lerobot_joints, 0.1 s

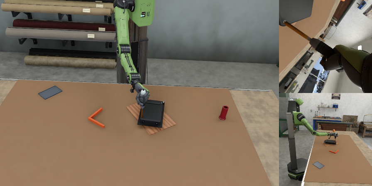R joints 33 9 52 0 -82, 768 -305 990, 74 -67 -6, 67 74 -4, 0, tips 35 64 103, 20 38 68, 5 37 67, -10 34 61. Torso joints 791. Base. Camera 1845 -794 1953, -73 33 -60, 38 92 4
{"j1.pos": 33.0, "j2.pos": 8.8, "j3.pos": 52.4, "j4.pos": 0.4, "j5.pos": -82.5, "grip.pos": 0, "thumb_x.pos": 34.7, "thumb_y.pos": 63.6, "thumb_z.pos": 103.1, "index_x.pos": 19.8, "index_y.pos": 37.6, "index_z.pos": 67.8, "middle_x.pos": 5.5, "middle_y.pos": 36.7, "middle_z.pos": 67.4, "ring_x.pos": -9.5, "ring_y.pos": 33.6, "ring_z.pos": 61.4, "t1.pos": 791.4, "forward.pos": 0.0, "left.pos": 0.0, "turn_left.pos": 0.0}

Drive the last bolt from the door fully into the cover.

{"j1.pos": 33.2, "j2.pos": 8.8, "j3.pos": 51.0, "j4.pos": 1.5, "j5.pos": -82.6, "grip.pos": 0, "thumb_x.pos": 33.9, "thumb_y.pos": 65.2, "thumb_z.pos": 102.2, "index_x.pos": 20.5, "index_y.pos": 44.6, "index_z.pos": 57.9, "middle_x.pos": 6.3, "middle_y.pos": 46.7, "middle_z.pos": 58.4, "ring_x.pos": -10.4, "ring_y.pos": 40.8, "ring_z.pos": 53.6, "t1.pos": 791.2, "forward.pos": 0.0, "left.pos": 0.0, "turn_left.pos": 0.0}
